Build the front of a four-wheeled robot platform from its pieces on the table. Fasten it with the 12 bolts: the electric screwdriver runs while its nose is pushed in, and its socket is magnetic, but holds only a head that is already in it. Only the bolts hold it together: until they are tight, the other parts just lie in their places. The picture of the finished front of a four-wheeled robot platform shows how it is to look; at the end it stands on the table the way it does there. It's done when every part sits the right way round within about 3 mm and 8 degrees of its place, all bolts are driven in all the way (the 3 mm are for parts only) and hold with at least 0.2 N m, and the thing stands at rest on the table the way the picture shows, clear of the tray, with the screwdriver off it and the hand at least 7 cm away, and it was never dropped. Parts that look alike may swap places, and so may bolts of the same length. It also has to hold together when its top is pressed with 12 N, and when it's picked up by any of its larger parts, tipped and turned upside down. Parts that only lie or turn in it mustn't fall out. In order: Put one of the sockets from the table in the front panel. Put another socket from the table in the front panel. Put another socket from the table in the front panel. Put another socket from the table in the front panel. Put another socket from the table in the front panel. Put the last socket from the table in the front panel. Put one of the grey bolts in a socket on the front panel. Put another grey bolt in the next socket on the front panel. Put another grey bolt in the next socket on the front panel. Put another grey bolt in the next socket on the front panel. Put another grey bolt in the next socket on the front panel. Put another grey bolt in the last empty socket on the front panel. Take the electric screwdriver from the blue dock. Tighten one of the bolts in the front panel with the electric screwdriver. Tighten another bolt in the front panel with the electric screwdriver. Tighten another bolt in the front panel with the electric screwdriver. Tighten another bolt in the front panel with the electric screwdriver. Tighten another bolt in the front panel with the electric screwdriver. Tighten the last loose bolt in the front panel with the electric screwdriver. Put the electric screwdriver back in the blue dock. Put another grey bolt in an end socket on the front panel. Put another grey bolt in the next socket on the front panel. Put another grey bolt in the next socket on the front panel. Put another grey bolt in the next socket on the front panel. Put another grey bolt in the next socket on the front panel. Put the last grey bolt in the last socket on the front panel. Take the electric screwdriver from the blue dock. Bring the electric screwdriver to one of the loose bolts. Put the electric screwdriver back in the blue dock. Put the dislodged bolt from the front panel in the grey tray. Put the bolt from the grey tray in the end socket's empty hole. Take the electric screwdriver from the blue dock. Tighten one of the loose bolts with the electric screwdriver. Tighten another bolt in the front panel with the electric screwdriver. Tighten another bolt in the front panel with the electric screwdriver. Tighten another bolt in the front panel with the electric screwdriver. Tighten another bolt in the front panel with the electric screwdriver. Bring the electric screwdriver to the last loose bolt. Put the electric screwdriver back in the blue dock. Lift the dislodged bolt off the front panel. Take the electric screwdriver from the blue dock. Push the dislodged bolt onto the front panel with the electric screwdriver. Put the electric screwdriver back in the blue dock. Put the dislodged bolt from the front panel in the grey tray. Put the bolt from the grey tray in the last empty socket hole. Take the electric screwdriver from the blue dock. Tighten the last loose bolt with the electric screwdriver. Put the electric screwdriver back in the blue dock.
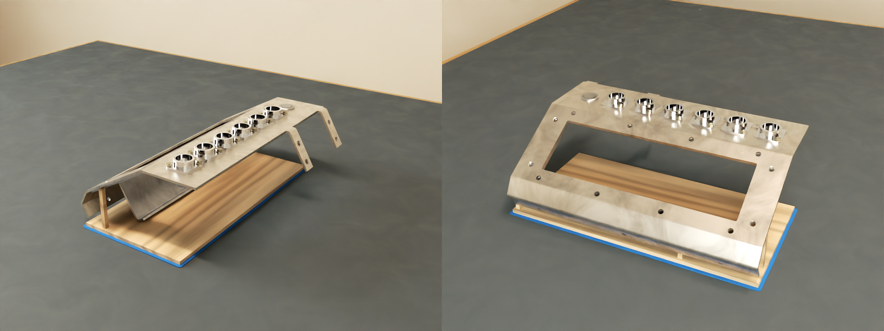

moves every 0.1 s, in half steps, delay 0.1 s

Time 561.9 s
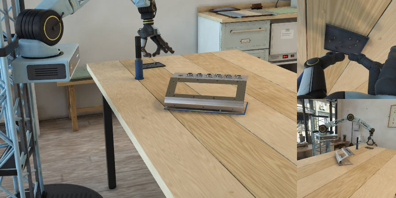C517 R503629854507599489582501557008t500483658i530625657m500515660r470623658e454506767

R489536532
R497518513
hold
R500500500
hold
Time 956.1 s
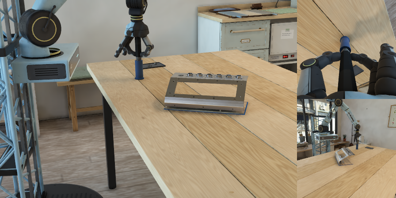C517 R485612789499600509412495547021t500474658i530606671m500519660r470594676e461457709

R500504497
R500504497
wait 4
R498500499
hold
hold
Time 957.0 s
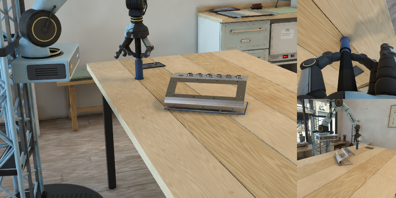C517 R485613789499600509412495547023t500473658i530606671m500520660r470594676e462457710

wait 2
R498502499t500511496m500481490
Rt500505498m500491496
Rt500499500m500499500
Rm500501500
Rt500499500
hold
Rt500498500m500501500
Rt500494501i500503498m500506500r500506497
Rt500490500i500510493m500513500r500516491
Rt500489502m500513500r500517491
Rt500494501i500508494m500508500r500516490
Rt500499500i500506495r500513491
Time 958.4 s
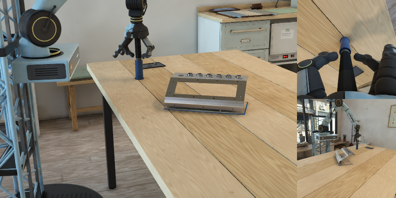C517 R485613789499600509412495547046t500463659i530615665m500532660r470609668e462457710

Rt500502499i500505496r500512491
R500494500i500505496r500509493
R501484498i500505496r500506495
R500464500i500505495
R500446503i500505496
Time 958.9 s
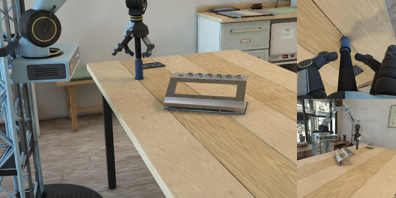C517 R485611789499600509412495547046t500464658i530621661m500534660r470623658e461457709

R500428503i500504496
R501416498i500503497
R501414496i500505496
R500416497i500503497
R499428502
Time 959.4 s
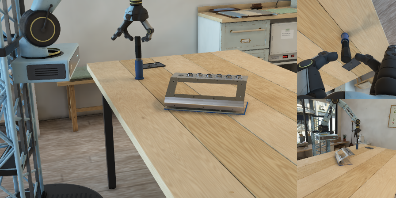C517 R485590789500600510412495547046t500464658i530621660m500534660r470624657e453449700

R500444500i500504496
R500468500
R502488501i500505496
hold
hold
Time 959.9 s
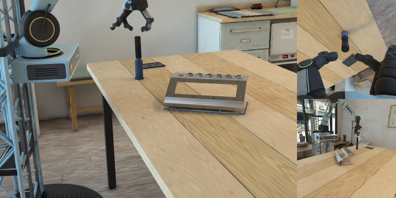C517 R485580789499600509412495547046t500464658i530623659m500534660r470624657e447445695

Ri500501499
hold
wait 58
R501496506
R501488524
R500484544500508500500
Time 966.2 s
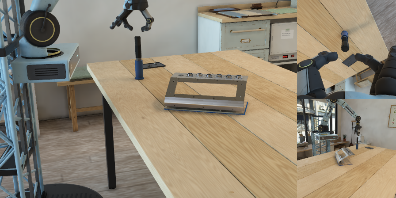C517 R485580790499600509412495547046t500464658i530624657m500534660r470624657e448445696

R499492564498530499500
R499502572497552497500
R498508574497562497500
R500514565496568499500
R501516558496574499500t500497503m500503503
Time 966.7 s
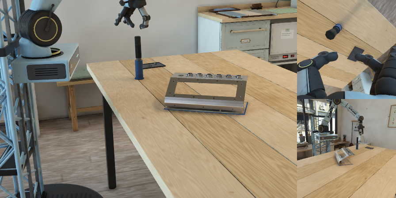C517 R485579807503600506437497577046t500464658i530625657m500534660r470624657e448449709

R501522555496578499500t500494509m500507509
R500524552496578499500t500490514m500506511
R502528551494582501500t500490515m500510515
R503532549496586502500t500490510m500510510
R503540547496588502500t500490505m500512506
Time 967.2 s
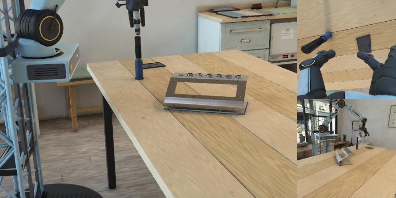C517 R486586822504600497507502600068t500453673i530625657m500545675r470624657e446457728

R502544544496588502500t500490501m500511501
R502546541497586503500t500492500m500509500
R501548540499586504500
R500552537501588506500t500497500
R500558537501588506500
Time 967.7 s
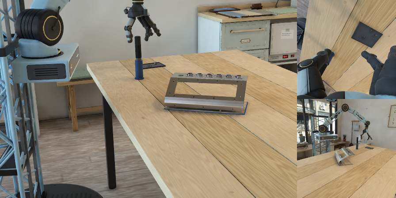C517 R486598833496600493579507561094t500441676i530625657m500558678r470624657e445470746

R503568537503586505500
R503578537503580505500
R502586538503554503500
R499586538503524500500
R498568527503506500500
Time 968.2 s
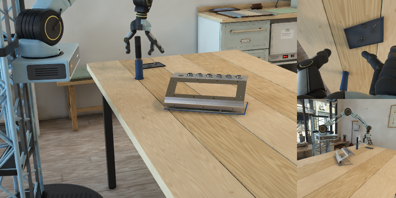C517 R486619844489599498599511500095t500440676i530625657m500558678r470624657e446485759

R501542514t500498499m500501500
R501518506m500502500
R499506502501500498500t500498500
R498500499
hold
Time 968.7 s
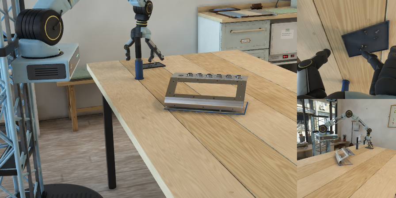C517 R485627847489599499599511499098t500438676i530625657m500560678r470624657e448493763

hold
hold
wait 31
R502502501500502500500
R503508505500508500500
R501514511500516500500
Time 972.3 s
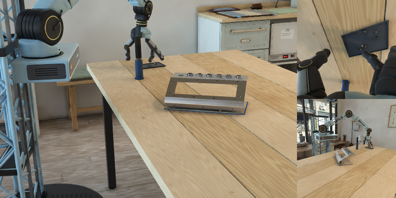C517 R486627847489599500599511498099t500437676i530625657m500560678r470624657e448492763

R500518516500526500500
R501520514500528500500
R504520508500524500500
R503516503500516500500
R502508501
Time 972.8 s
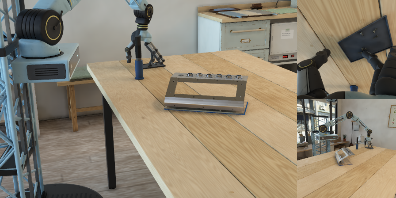C517 R486633851489599501597511476099t500437676i530625657m500560678r470624657e447497767

R500504500
hold
Rm500501500
hold
hold
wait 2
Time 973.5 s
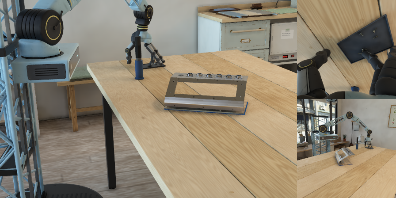C517 R486633851490599502596510475099t500437676i530625657m500560678r470624657e447498767

hold
R500500500
R502500504m500501501
R504500508
R504500511
R502502510m500501500
R502502510
R502500510
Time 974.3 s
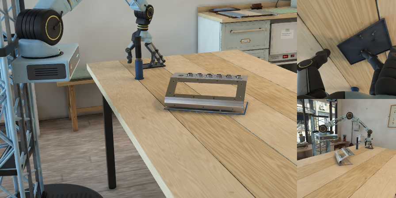C517 R487633853490599501596510475100t500437676i530625657m500561678r470624657e447499768

R504500511
R504502511
R505502509
R504500508m500499500
R502500510
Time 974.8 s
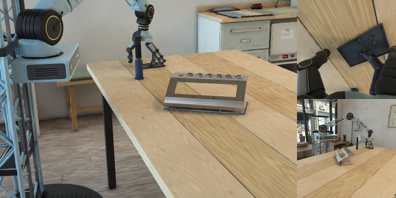C517 R488633855490599501596510475100t500437676i530625657m500561678r470624657e447502769

R502498510
R502492504
R500484500
R500474497
R500470497
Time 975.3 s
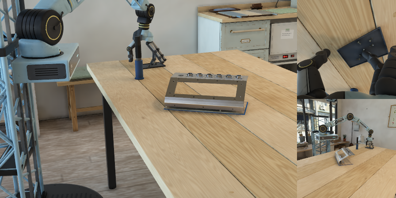C517 R488632857489599502596511475100t500438676i530625657m500561678r470624657e447503770

R500470497
R501474496t500501500m500498500
R505486494498498499500t500505500m500495500
R512498492495498496500t500508500m500491500
R519502490492496494500t500511500m500489500
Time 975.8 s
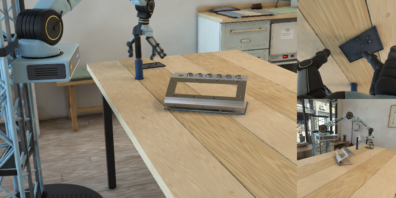C517 R489625856490599501596510476097t500438676i530625657m500559678r470624657e447499768

R523500488489494491500m500488498
R526502488486494488500t500507500m500488493
R527504486485494490500t500505499m500489488
R524502486488494490500t500507493m500490484
R523502485491496492500t500510488m500490488
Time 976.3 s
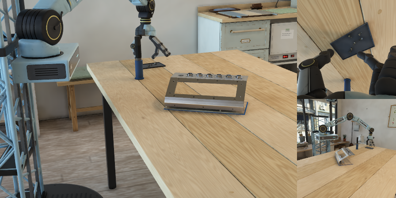C517 R495626853498600491598500480068t500449676i530625657m500541672r470624657e445503771

R516500490494498495500t500511484m500490493
R512502492t500511487m500490498
Rt500509492m500489500
Rt500506496m500495500
Rt500504499m500495500
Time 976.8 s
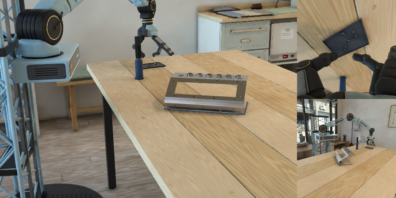C517 R499627850502599486598496482037t500466659i530625657m500526660r470624657e444505772

Rt500504500m500495500
Rt500504501
Rt500505501m500495500
Rt500507501m500496500
Rt500510500
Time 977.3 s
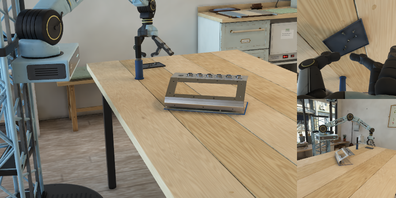C517 R499626850502599486598495482023t500472657i530625657m500518660r470624657e444505772

Rt500501500m500498499
Rt500504498i500497503m500491496r500496504
Rt500507496i500493506m500484492r500493506
Rt500511494i500493506m500482490r500493506
Rt500510495i500492506m500488493r500492506
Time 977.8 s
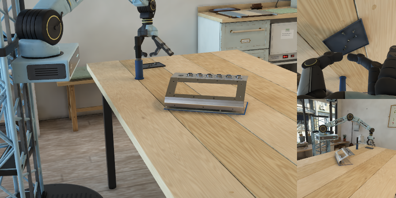C517 R499626850502599486598495482006t500479657i530622659m500509657r470622660e444505772

Rt500500503i500505495m500512507r500506495
hold
Ri500508493m500511506
hold
hold
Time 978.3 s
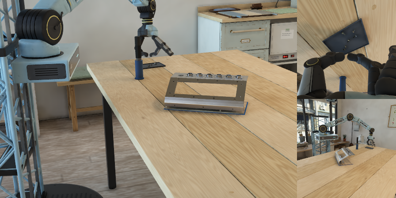C517 R499626850502599486598495482007t500483657i530623658m500513660r470624658e444505772

hold
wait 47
R500512500502492501500
R498534499502478504500
R498546499501476506500
R499542502501482506500
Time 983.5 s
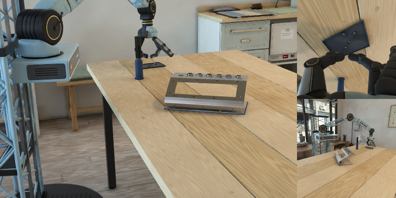C517 R499630850502599487599497489009t500482658i530624657m500515660r470625657e445506772

R499524502500488503500
R500508500
hold
hold
hold
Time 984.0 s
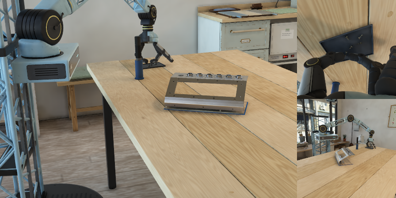C517 R499636851500599487600499499009t500482658i530624657m500515660r470625657e447510773

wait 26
R500502497t500501500m500499500
R500508497t500502500
R501514498
R500514500
R500510500
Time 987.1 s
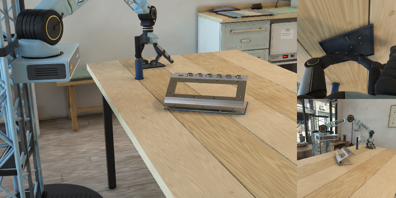C517 R499637850500599487600499498007t500484658i530624657m500514660r470625657e448511773

R500506500
R501504498
R501502498
hold
hold
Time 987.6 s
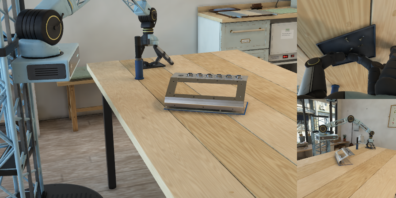C517 R499640850500599487600499498006t500484658i530624657m500514660r470625657e448512774

R500500500
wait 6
Rt500503500m500496500
Rt500504500m500495500
Rt500504500m500495500
Rt500504500m500495500
Rt500500499m500499499
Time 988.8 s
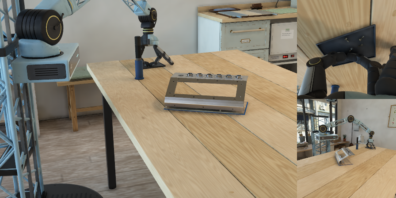C517 R499640850500599487600499498000t500487658i530624657m500510660r470625657e448512774

Ri500497503m500498498r500498502
Ri500496504r500496503
Rt500502499i500494505m500497499r500495504
Ri500493506
Rr500494504
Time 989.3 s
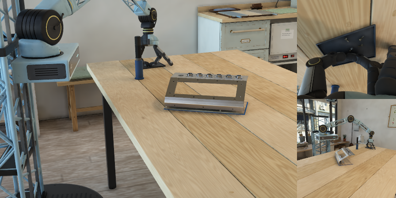C517 R499640850500599487600499498000t500487658i530620661m500509660r470620661e448512774

Ri500495503r500495504
Ri500497502
Ri500497502r500498502
Ri500497502
hold
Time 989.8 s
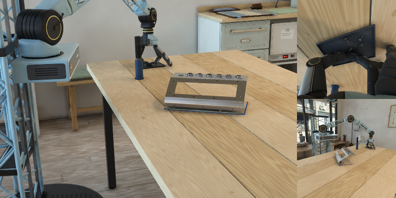C517 R499640850501599487600499498000t500487658i530617663m500509660r470615665e448512774

R498498499503498500500
R498490499507492498500
R501484496515484497500
R508484491530470499500
R513486485541460498500
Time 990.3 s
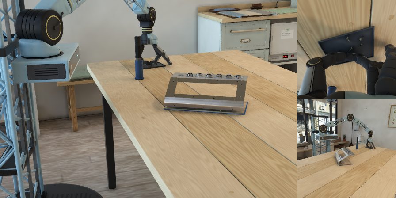C517 R499638850503600496600497507000t500487658i530614665m500509660r470614666e448506771

R515490482544458498500e557430423
R515498482540462499500e564456426
R514506486526476501500
R512510489
hold
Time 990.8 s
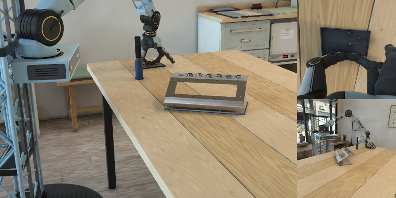C517 R503637847501596527593490535000t500487658i530614665m500509660r470614666e461492754

R501504498
hold
hold
hold
Rm500498499
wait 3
R498502499i500498501m500497499r500499500
R500504497i500498502r500498501
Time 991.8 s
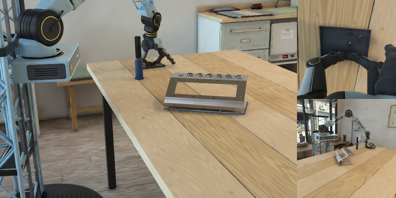C517 R504638847500596527593490535000t500487658i530614665m500509660r470614666e462493754

R501504496i500497502r500498501
Rr500498501
R501500496m500497498
R501500496i500499501
R504500495r500499501
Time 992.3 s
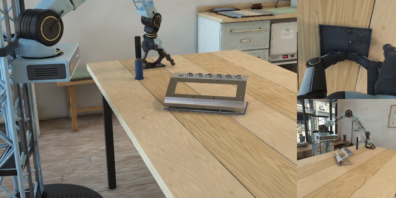C517 R504639846500596527593490535000t500487658i530611667m500509660r470611667e463493753

R503498497
R503498497
hold
R503498497
hold
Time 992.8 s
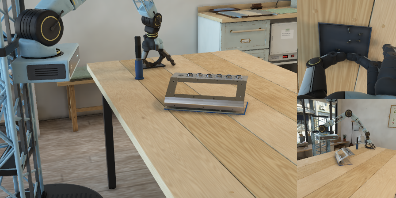C517 R504639845500596527593490535000t500487658i530610668m500509660r470610668e463492753

R503496497
hold
hold
R501498498
hold
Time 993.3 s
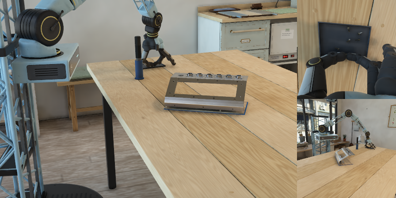C517 R505638845500596527593490535000t500487658i530610668m500509660r470610668e463492752

R501498498
R501498498
hold
R501496498
R500494500m500498499
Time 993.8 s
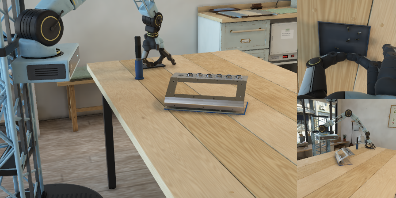C517 R505638845500596527593490535000t500487658i530610668m500509660r470610668e464492752

R499488502
R497482503
R494482510m500497499
R492488516
R490492518
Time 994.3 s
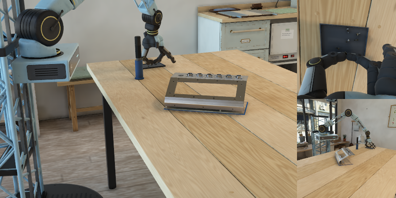C517 R505635846500596527593490535000t500488658i530610668m500509660r470610668e462490752

R493496512
R496498505t500502499
R499500502
hold
hold
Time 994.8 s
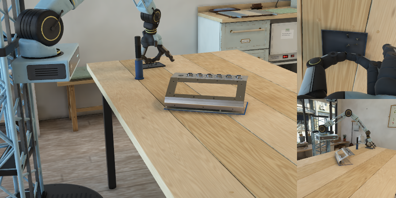C517 R503634849500596527593490535000t500488658i530610668m500508660r470610668e461491753

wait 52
R501496496
R506482484
R514468468
R526456444
R536452426
R542450418
